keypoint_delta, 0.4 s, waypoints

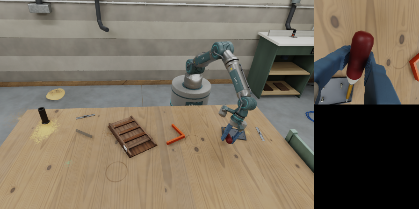R 424 836 884, -33 94 -12, -91 -28 30, 32. Base. Camera 1654, 2 56 82, 100 -3 0

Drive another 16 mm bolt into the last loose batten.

R501499502493498504511504498
